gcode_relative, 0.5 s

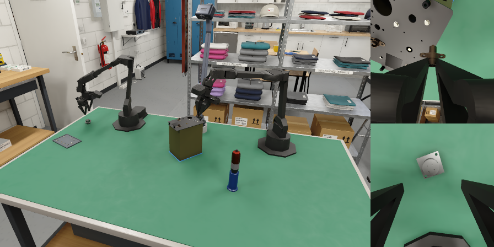R 129 -730 851, -1 -1 -100, -97 -25 1, 62. L 277 62 1011, 22 -27 -94, 35 92 -19, 7. Camera 1341 318 1507, -85 -26 -45, -29 96 0

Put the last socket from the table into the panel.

T2 G91 G1 X-33.0 Y-76.8 Z-9.3 A-1.0 B-10.2 C-14.0 S1.8
